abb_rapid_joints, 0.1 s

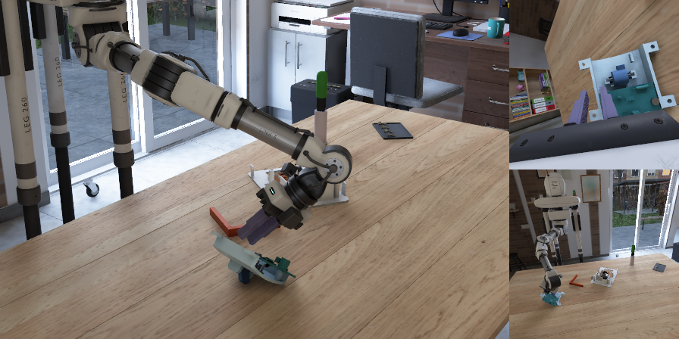R joints 24 91 -121 53 101 -112 -133, 769 -110 114, -59 -44 -68, 17 76 -63, 22. Torso joints 690. Base. Camera 1574 -1134 779, -57 73 -37, 79 61 0
MoveAbsJ [24.0,91.2,-121.3,53.0,100.9,-112.4,-132.8], vmax, fine, tool0;
g_MoveTo 22.0;
Set_torso [689.9];
Set_base [0.0,0.0,0.0];

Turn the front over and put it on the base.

MoveAbsJ [24.4,89.9,-122.1,53.3,100.3,-112.8,-132.5], vmax, fine, tool0;
Set_base [-0.1,0.0,0.0];
